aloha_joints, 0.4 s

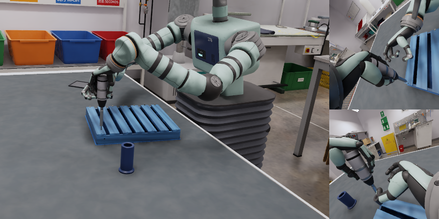R joints 74 18 -57 69 35 -28 117, 649 154 149, 8 91 -40, 100 -9 0, 28, tips 13 11 91, 13 68 92, 6 36 63. L joints 67 39 -16 72 99 -100 7, 655 195 185, 1 -4 -100, -64 76 -3, 26, tips 13 -17 104, 20 -55 106, 5 -56 105. Torso joints 185. Base. Camera 1027 1291 567, -46 -82 -35, -88 46 9
[1.178, 0.684, -0.284, 1.261, 1.722, -1.748, 0.123, 0.32, 0.013, -0.017, 0.104, 0.020, -0.055, 0.106, 0.005, -0.056, 0.105, 1.295, 0.315, -1.003, 1.200, 0.614, -0.496, 2.048, 0.35, 0.013, 0.011, 0.091, 0.013, 0.068, 0.092, 0.006, 0.036, 0.063, 0.185, 0.000, 0.000, 0.000]

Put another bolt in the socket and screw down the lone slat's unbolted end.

[1.166, 0.683, -0.280, 1.257, 1.716, -1.738, 0.105, 0.13, 0.015, -0.043, 0.096, 0.018, -0.040, 0.101, 0.005, -0.045, 0.100, 1.295, 0.315, -1.003, 1.201, 0.613, -0.496, 2.048, 0.35, 0.013, 0.011, 0.090, 0.013, 0.068, 0.092, 0.006, 0.036, 0.063, 0.185, 0.000, 0.000, 0.000]
